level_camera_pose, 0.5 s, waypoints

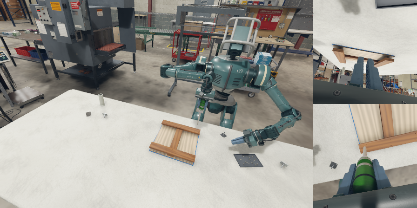R 322 566 812, 0 100 -1, -94 1 35, 31. L 523 726 661, -73 65 21, -31 -4 -95, 7. Base. Camera 1595, 2 56 82, 100 -4 0
R580641453500600499406501535031 L631681415427565521469496405007 B500500500

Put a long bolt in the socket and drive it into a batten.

R560645470500600499400500491000 L648688400478597506461497408009
